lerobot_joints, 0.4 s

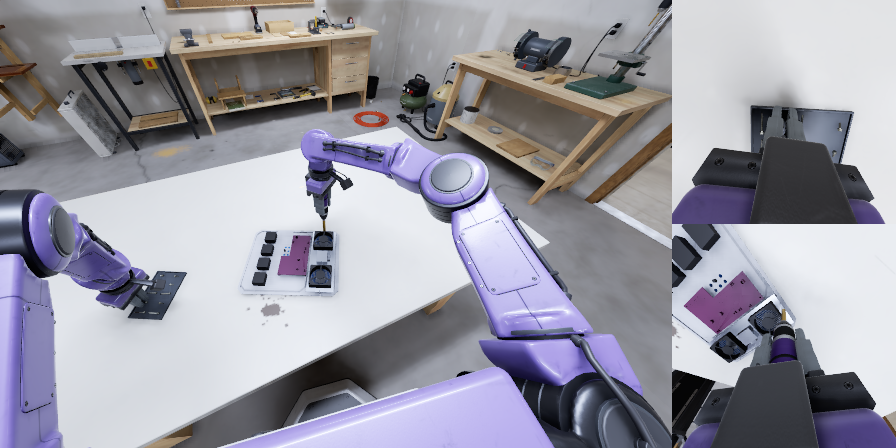R joints 106 8 56 52 -31 -91 12, 636 -93 149, 0 0 -100, 78 -63 1, 32. L joints 120 4 -26 93 29 -25 38, 506 480 18, 10 25 -96, 93 -38 0, 9. Torso joints 700. Base. Camera 124 -17 653, 64 -15 -75, -22 -97 0
{"right_j1.pos": 105.8, "right_j2.pos": 8.0, "right_j3.pos": 56.3, "right_j4.pos": 52.1, "right_j5.pos": -30.8, "right_j6.pos": -91.5, "right_j7.pos": 11.6, "right_grip.pos": 34, "left_j1.pos": 120.3, "left_j2.pos": 4.1, "left_j3.pos": -26.1, "left_j4.pos": 92.9, "left_j5.pos": 29.1, "left_j6.pos": -24.7, "left_j7.pos": 37.9, "left_grip.pos": 9, "t1.pos": 699.9, "forward.pos": 0.0, "left.pos": 0.0, "turn_left.pos": 0.0}

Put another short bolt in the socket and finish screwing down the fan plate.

{"right_j1.pos": 105.1, "right_j2.pos": 7.8, "right_j3.pos": 56.2, "right_j4.pos": 51.4, "right_j5.pos": -30.8, "right_j6.pos": -91.4, "right_j7.pos": 11.2, "right_grip.pos": 0, "left_j1.pos": 120.1, "left_j2.pos": 4.1, "left_j3.pos": -26.1, "left_j4.pos": 92.5, "left_j5.pos": 29.1, "left_j6.pos": -24.8, "left_j7.pos": 38.1, "left_grip.pos": 0, "t1.pos": 699.5, "forward.pos": 0.0, "left.pos": 0.0, "turn_left.pos": 0.0}
